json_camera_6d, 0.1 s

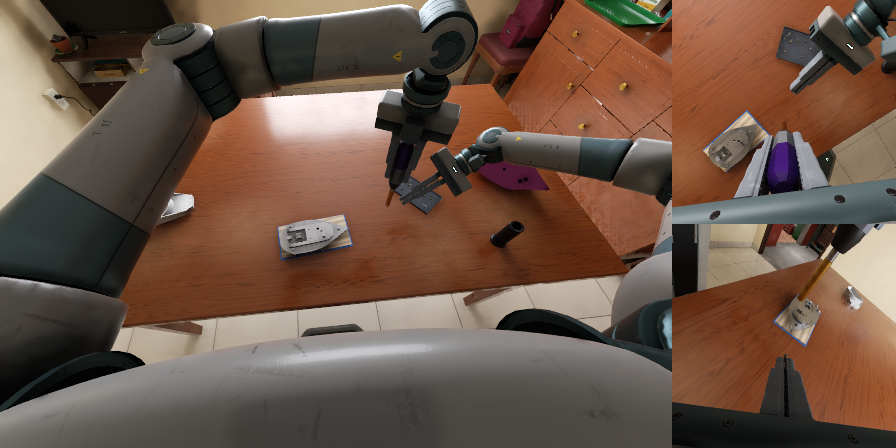R 206 -73 718, -77 49 40, -51 -86 8, 2. L 137 -113 534, 0 50 87, 94 30 -17, 29. Base. Camera 683, 0 -50 -86
{"right": {"position": [0.206, -0.073, 0.718], "rotation": [-0.383, 0.146, -0.912, -0.510, -0.857, 0.077], "gripper": 0.002}, "left": {"position": [0.137, -0.113, 0.534], "rotation": [0.347, -0.812, 0.470, 0.938, 0.301, -0.173], "gripper": 0.029}, "base": [0.000, 0.000, 0.000]}

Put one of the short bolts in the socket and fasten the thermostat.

{"right": {"position": [0.184, -0.049, 0.697], "rotation": [-0.276, -0.244, -0.930, -0.322, -0.888, 0.329], "gripper": 0.000}, "left": {"position": [0.137, -0.107, 0.547], "rotation": [0.395, -0.794, 0.461, 0.918, 0.343, -0.197], "gripper": 0.019}, "base": [0.000, 0.000, 0.000]}
